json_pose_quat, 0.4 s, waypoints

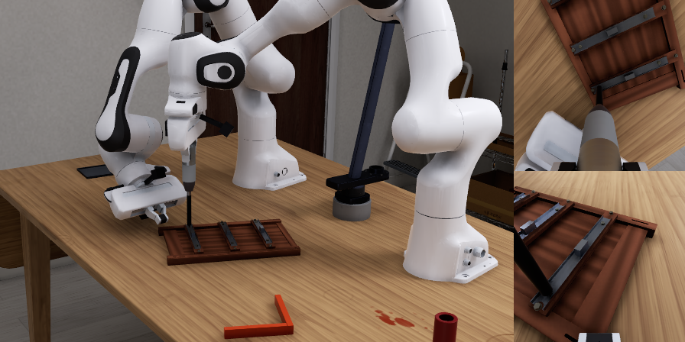R 489 -146 43, -8 85 -52, 100 9 0, 0. L 435 -100 211, -1 0 -100, 71 70 0, 32. Camera 1359 1529 774, -54 -78 -31, -83 56 2
{"right": {"position": [0.489, -0.146, 0.043], "rotation": [0.361, -0.589, -0.645, -0.328], "gripper": 0.000}, "left": {"position": [0.435, -0.100, 0.211], "rotation": [0.005, -0.384, -0.923, 0.000], "gripper": 0.032}}

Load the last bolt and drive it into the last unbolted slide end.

{"right": {"position": [0.490, -0.145, 0.044]}, "left": {"position": [0.433, -0.099, 0.207], "rotation": [0.005, -0.384, -0.923, -0.002], "gripper": 0.000}}
